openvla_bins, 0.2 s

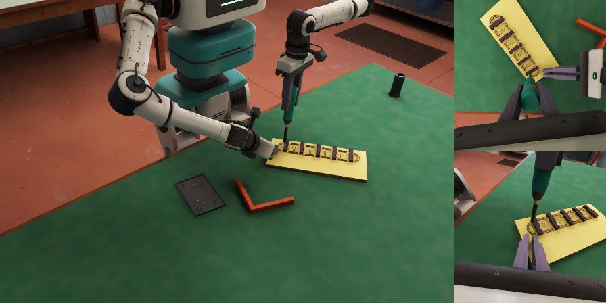R 149 -7 1319, 49 13 86, 76 42 -50, 8. L 194 -148 1267, -2 77 63, -66 47 -59, 35. Base. Camera 854, 1 -78 -63

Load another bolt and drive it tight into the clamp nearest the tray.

128 128 128 128 128 128 18 129 129 129 128 128 128 48 128 128 128
